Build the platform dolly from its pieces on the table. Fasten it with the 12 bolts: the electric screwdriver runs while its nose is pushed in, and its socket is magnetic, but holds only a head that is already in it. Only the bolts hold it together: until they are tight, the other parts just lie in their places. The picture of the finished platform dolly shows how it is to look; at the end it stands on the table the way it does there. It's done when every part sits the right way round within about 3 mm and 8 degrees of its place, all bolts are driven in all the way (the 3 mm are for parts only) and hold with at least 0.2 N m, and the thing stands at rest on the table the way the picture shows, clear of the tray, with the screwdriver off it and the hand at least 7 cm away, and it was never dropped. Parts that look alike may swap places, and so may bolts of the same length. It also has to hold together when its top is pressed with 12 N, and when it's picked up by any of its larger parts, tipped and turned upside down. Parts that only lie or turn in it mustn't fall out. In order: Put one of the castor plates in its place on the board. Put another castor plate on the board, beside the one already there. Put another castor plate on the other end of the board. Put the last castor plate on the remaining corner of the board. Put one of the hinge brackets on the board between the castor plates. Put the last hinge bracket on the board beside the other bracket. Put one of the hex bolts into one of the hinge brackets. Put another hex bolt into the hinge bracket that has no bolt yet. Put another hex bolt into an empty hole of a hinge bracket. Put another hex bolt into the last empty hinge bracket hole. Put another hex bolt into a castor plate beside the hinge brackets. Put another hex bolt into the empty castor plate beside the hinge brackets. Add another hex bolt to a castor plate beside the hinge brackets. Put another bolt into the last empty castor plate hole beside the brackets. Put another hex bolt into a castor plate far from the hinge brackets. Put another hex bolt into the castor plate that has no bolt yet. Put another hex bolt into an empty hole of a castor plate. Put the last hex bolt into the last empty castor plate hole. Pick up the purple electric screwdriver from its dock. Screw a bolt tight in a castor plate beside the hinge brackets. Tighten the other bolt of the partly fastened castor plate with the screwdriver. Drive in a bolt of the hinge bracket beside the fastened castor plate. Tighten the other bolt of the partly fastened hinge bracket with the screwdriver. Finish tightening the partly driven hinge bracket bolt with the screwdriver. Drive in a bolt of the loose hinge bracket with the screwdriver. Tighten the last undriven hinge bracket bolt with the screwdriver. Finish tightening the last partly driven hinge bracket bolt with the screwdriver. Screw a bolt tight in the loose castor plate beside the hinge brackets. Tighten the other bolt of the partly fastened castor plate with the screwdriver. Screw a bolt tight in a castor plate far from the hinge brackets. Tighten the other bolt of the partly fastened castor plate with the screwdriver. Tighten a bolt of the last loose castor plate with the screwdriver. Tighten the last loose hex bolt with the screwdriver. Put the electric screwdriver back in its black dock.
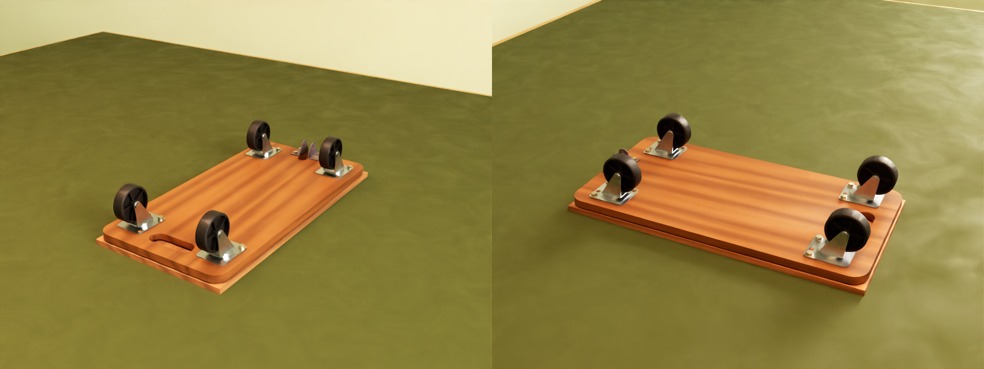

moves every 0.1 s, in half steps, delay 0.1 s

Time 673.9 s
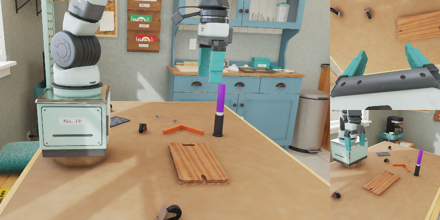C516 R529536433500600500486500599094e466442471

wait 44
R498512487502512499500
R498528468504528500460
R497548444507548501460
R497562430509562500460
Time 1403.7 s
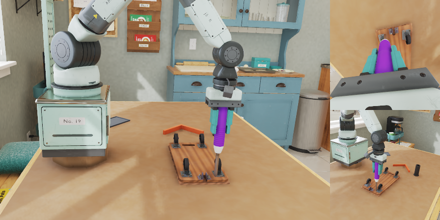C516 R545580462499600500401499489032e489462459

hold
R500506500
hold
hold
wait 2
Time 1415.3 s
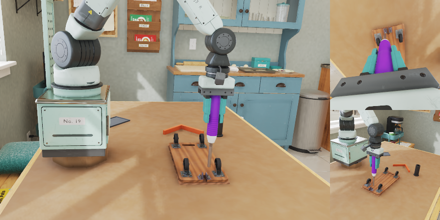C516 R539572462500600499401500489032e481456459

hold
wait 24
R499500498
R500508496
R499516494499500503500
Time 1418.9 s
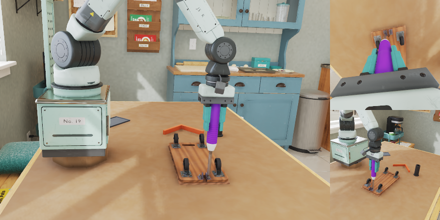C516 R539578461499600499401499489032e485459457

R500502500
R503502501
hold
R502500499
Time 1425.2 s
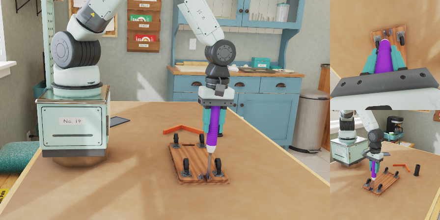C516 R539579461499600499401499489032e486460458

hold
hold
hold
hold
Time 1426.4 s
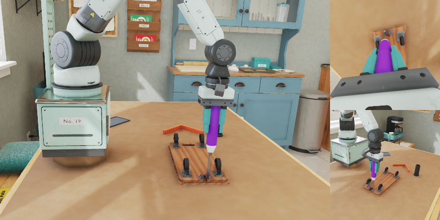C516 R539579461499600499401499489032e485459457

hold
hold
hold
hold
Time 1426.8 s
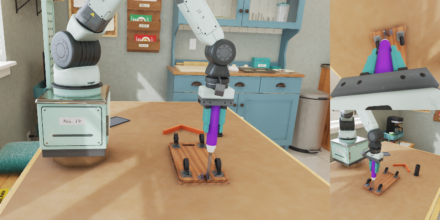C516 R539579461499600499401499489032e485459457

hold
hold
hold
hold
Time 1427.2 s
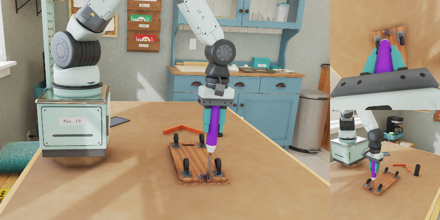C516 R539579461499600499401499489032e485459457

hold
hold
hold
hold
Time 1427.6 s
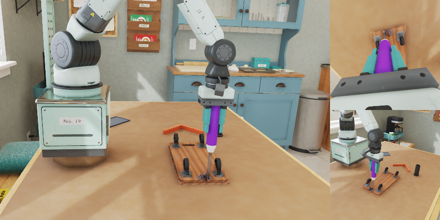C516 R539579461499600499401499489032e485459457

hold
R507502492504500505500
R519502484512500512500
R524504477517500516500
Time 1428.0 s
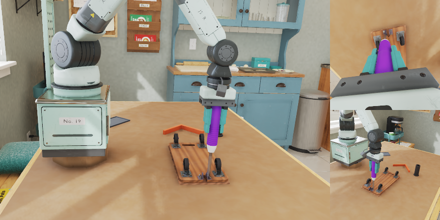C516 R541579459495600504401495489032e487463454

R523504478516500515500
R521504479515500513500
R521504479513500514500
R522506481513500514500
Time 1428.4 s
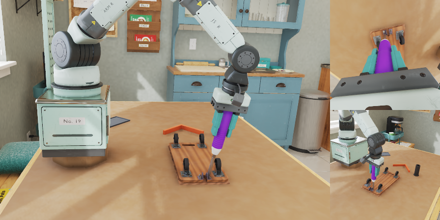C516 R546580455481597517402483488032e491473446

R522506481512500512500
R520506482510500511500
R519504484509500509500
R515504486509500509500
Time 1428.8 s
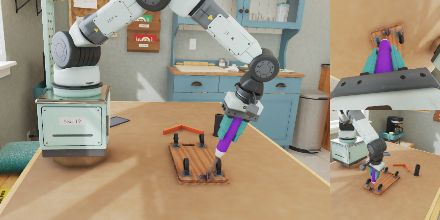C516 R550581451472593525404475486032e496483442

R511504490509500509500
R507500492508500507500
R505494496504500505500
R504492498
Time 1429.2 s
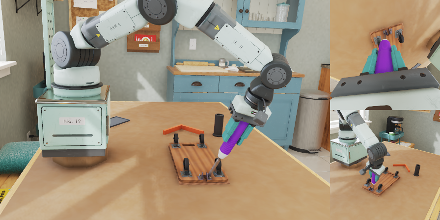C516 R551581450468590529405471485032e499489441

hold
hold
R500498500503500501500
hold
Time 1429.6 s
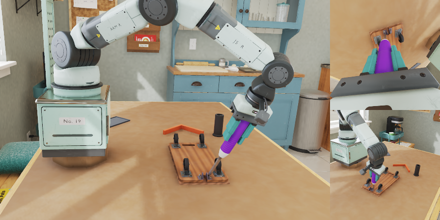C516 R551581450468590530405471485032e499489441

hold
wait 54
R498496501497500499500
R496492502496500495500
R493486508491500491500
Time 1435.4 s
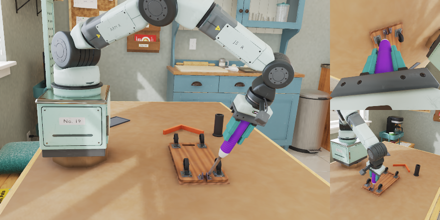C516 R551580450468590529405472485032e498488441

R485480514483500484500
R474476524475500476500
R466476525473500471500
R462480527472500469500
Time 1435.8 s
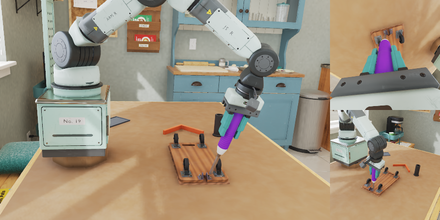C516 R547577454482597516402484488032e489470447

R467488523477500476500
R473496517483500484500
R485502510489500492500
R493504503496500495500
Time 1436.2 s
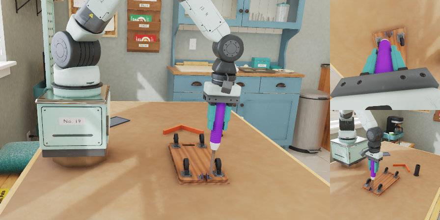C516 R540576458499600500401499489032e484459456

hold
R500500500500500500500
R500500500
hold
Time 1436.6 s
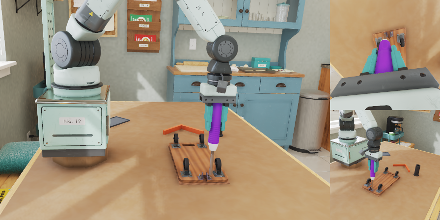C516 R540576458500600499401499489032e484459456

hold
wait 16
R501500502
R502502504
R502504504
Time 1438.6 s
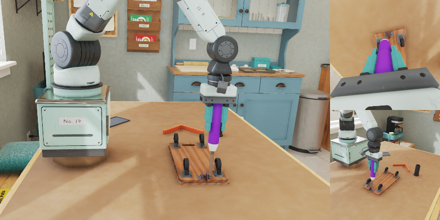C516 R540577458499600499401499489032e484459456

R501504502
R500502500
R497502499
hold
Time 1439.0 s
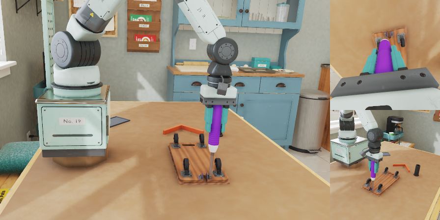C516 R540578459500600499401500489032e485460456

R497500499
R497500499
R496500500
hold
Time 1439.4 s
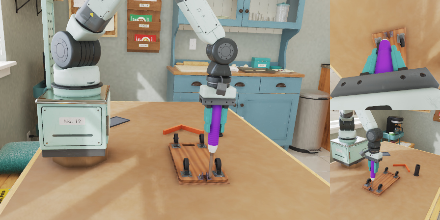C516 R540578458499600499401499489032e484459456

R498498501
R498496501
R500494500
R502494495
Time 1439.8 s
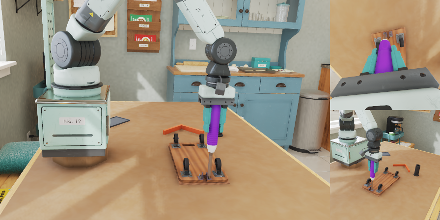C516 R539577458499600499401499489032e484459456

R504496494
R502500495
hold
hold
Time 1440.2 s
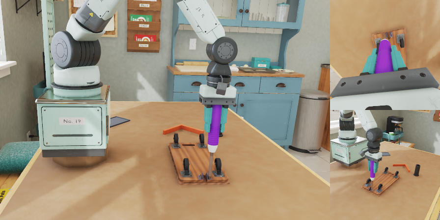C516 R540578457499600499401499489032e484459456

hold
hold
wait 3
R500502500
R500504500
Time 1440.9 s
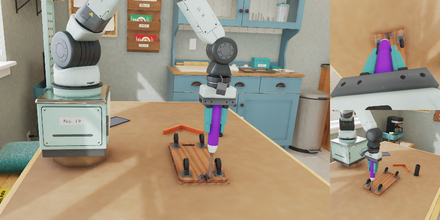C516 R540578457500600499401499489032e484459456

R500506500
R500508500
hold
hold
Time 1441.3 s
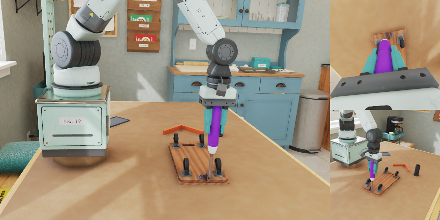C516 R540578457499600499401499489032e485460456

hold
hold
R498506501
hold
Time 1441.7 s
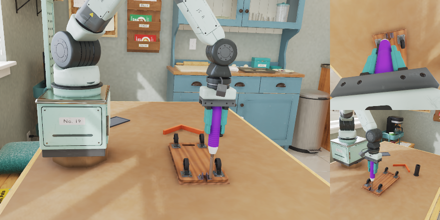C516 R540579457500600499401500489032e485460456

hold
R498506501
hold
hold
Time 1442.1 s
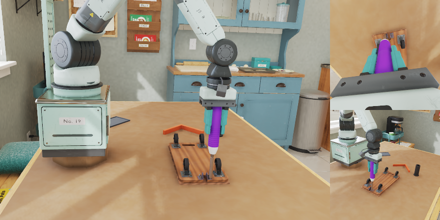C516 R540579457500600499401500489032e485460456

hold
R498506501
hold
R498506501
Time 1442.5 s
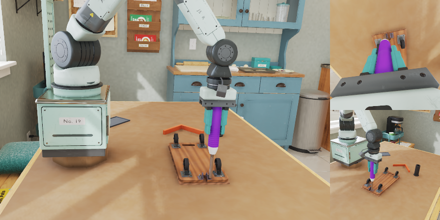C516 R540579457500600499401500489032e485460456

hold
hold
hold
hold
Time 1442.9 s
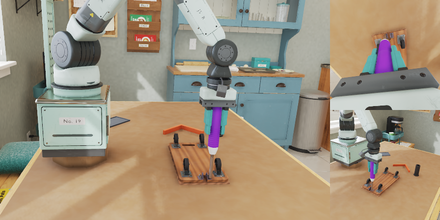C516 R540579457500600499401500489032e485460456

Re507500510
hold
R498504501
R496500502
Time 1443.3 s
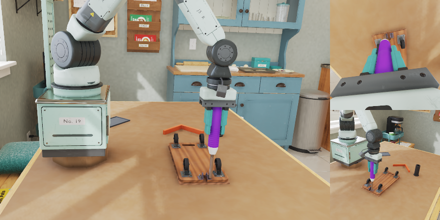C516 R540579457500600499401500489032e485460457

R496498502
R496500502
hold
R496500502
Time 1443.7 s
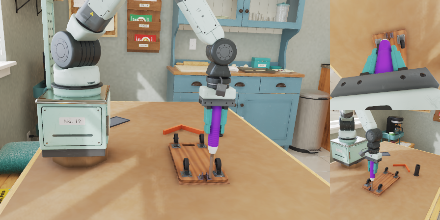C516 R540578457500600499401500489032e485459457

hold
hold
hold
hold
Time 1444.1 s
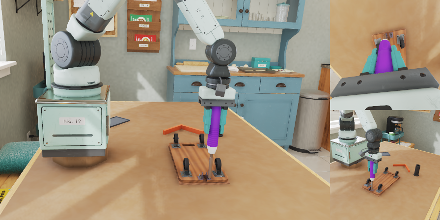C516 R539578458500600499401500489032e485459457

hold
R502500499
R504502498
hold
hold
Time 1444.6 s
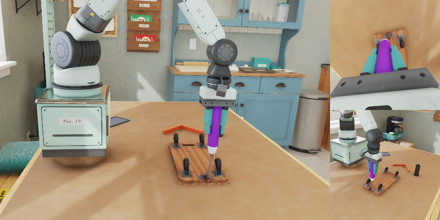C516 R540579457499600499401499489032e485460457

hold
hold
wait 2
R500504500
hold
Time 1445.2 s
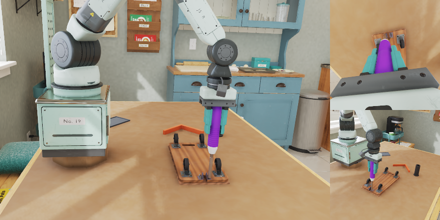C516 R540579457499600499401499489032e485460457

R500504500
R502504499
R502506499
hold
R500504500
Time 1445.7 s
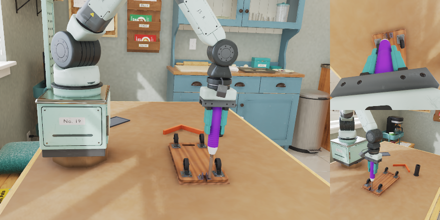C516 R540579457499600499401499489032e486460457

hold
hold
R500506500
hold
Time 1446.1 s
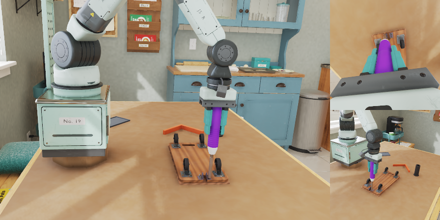C516 R540579457499600499401499489032e486460457

hold
hold
hold
hold
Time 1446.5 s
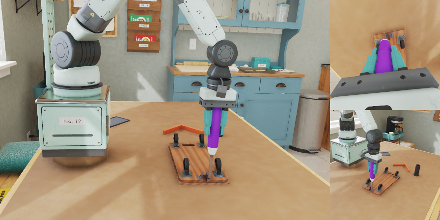C516 R540579457499600499401499489032e486460457

hold
hold
hold
hold
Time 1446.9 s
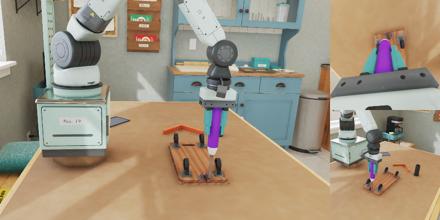C516 R540579457499600499401499489032e486460457

hold
hold
hold
R500506500
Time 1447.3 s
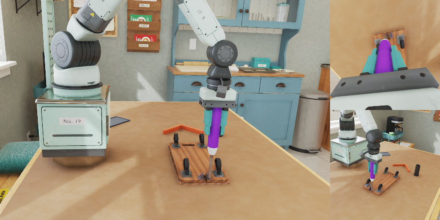C516 R540579457499600499401499489032e486460457

hold
hold
hold
hold
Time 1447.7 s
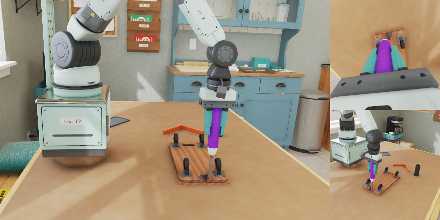C516 R540580457499600499401499489032e486460457

hold
R500506500
hold
hold
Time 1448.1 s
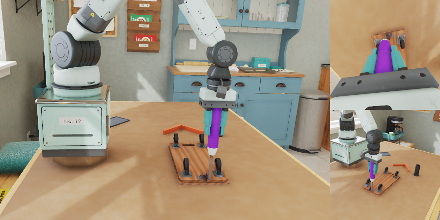C516 R540580457499600499401499489032e486460457

hold
hold
hold
R502506499
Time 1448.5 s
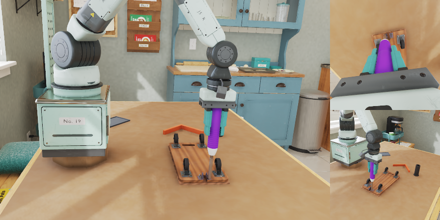C516 R540580457499600499401499489032e486460457

hold
hold
hold
R500504500
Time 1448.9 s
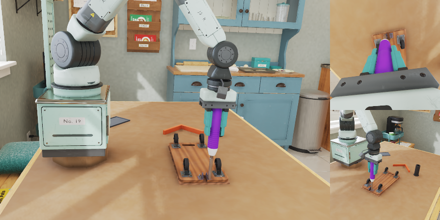C516 R540580457499600499401499488032e486460457

hold
hold
hold
hold
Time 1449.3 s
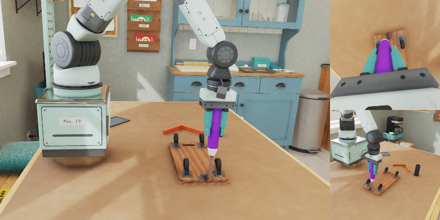C516 R540580457499600499401499489032e486460457

hold
hold
hold
hold
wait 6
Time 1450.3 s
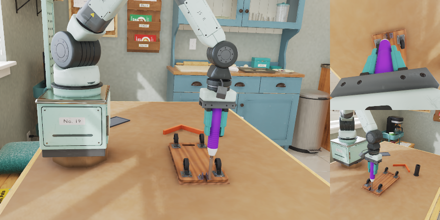C516 R540580457499600499401499489032e486460457

hold
R504504505496500502500
R510502515487500506500
R515502522483500510500
R516504523481500511500
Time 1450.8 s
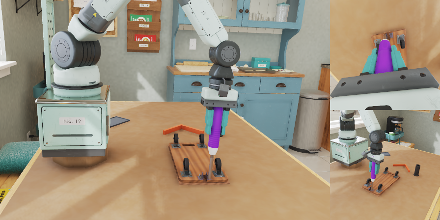C516 R542580460494599492401493489032e490461463

R516506523481500511500
R515506522483500510500
R514508520483500510500
R514508520485500510500
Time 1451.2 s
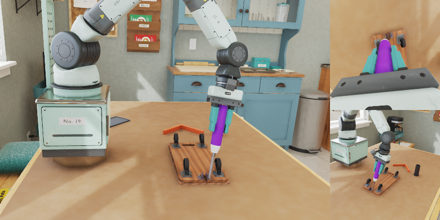C516 R545581466484596477402482491032e497465473

R514508520485500510500
R513506518486500509500
R512504516487500506500
R513502514488500508500
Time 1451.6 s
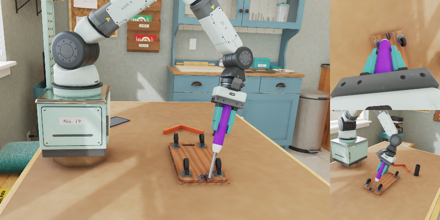C516 R547582469478592468403475494032e503470480

R512500512490500507500
R507496510493498503500
R503494505
R501494502498500501500
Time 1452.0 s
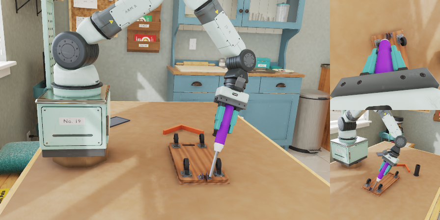C516 R549582471476590463404472494032e505472483

hold
hold
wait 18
R499494498504500498500
R497488493510500493500
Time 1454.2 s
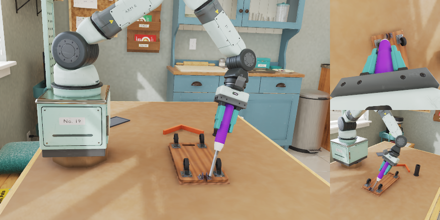C516 R549581471476590464404472494032e505472483

R488478484520500486500
R480474476529500482500
R474474468533500477500
R471478467533500477500
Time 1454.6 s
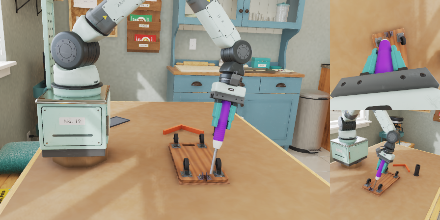C516 R544576465490598484401488490032e495462472

R470484470530500479500
R476492478523500484500
R486500489513500494500
R493504495505500497500
